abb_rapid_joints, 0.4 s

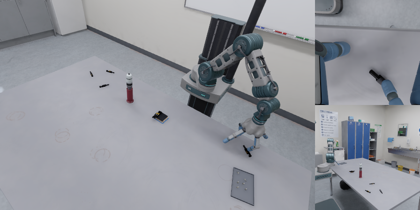R joints -36 -32 27 112 0 40 21, 332 438 27, 0 0 -100, 68 74 0, 83, tips 0 -51 157, 124 0 138, 0 51 157, -124 0 138. Torso joints 514. Base. Camera 1121 371 785, -61 -42 -67, -61 79 7
MoveAbsJ [-36.2,-31.7,27.5,111.9,0.2,40.4,20.6], vmax, fine, tool0;
g_MoveTo 82.9;
Set_thumb [0.0,-51.3,157.2];
Set_index [123.8,0.0,138.4];
Set_middle [0.0,50.6,157.2];
Set_ring [-123.7,0.0,138.3];
Set_torso [514.2];
Set_base [0.0,0.0,0.0];

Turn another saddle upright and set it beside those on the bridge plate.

MoveAbsJ [-37.5,-31.8,28.6,111.1,0.0,40.4,21.9], vmax, fine, tool0;
g_MoveTo 83.7;
Set_thumb [0.0,-50.9,157.2];
Set_index [123.6,0.0,138.4];
Set_middle [0.0,51.5,157.5];
